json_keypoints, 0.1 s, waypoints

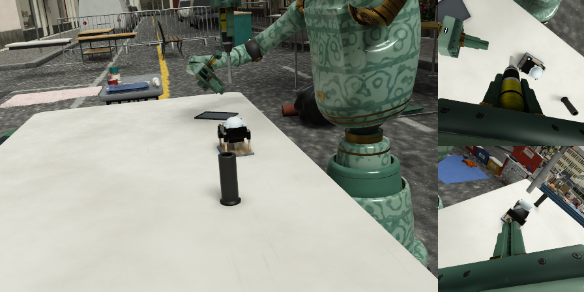R 476 -96 145, -22 93 -29, 62 37 70, 3. L 458 0 337, 3 1 -100, -30 95 0, 31. Base. Camera 720 1387 428, -14 -94 -31, -98 17 -8
{"right": {"points": [502.8, -207.7, 179.8, 468.8, -100.4, 136.8, 482.9, -92.0, 152.7]}, "left": {"points": [453.6, -0.7, 457.4, 449.9, 24.6, 337.4, 465.3, -23.9, 337.5]}, "base": [0.0, 0.0, 0.000]}

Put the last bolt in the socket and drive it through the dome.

{"right": {"points": [501.4, -199.9, 175.9, 467.2, -89.6, 141.8, 482.1, -83.2, 153.5]}, "left": {"points": [453.4, -0.4, 458.4, 451.3, 20.3, 338.4, 463.7, -19.0, 338.5]}, "base": [0.0, -0.4, 0.000]}
